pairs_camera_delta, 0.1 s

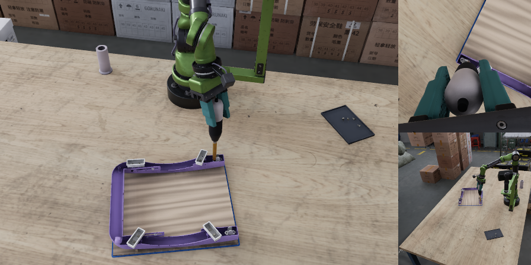R 47 -40 1095, 20 83 52, -74 48 -47, 37. Camera 961, 0 -70 -71

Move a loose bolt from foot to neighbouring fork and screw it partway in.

position x=+0 y=+2 z=+4 grip=-37
